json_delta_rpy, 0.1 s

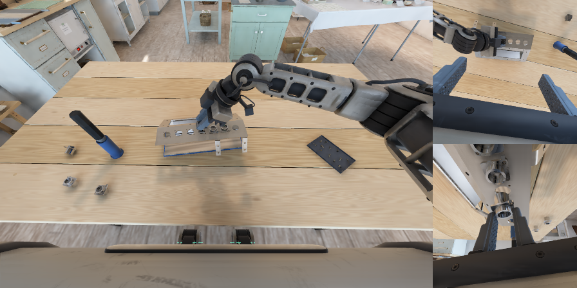R 438 51 156, 6 57 -82, -98 -13 -16, 24. L 400 52 528, 0 0 -100, 0 100 0, 110. Base. Head 0 55. Camera 112 0 501, 57 0 -82, 0 -100 0

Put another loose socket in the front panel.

{"right": {"position": {"x": 0.0, "y": 0.0, "z": -1.2}, "grip": 0.00}}
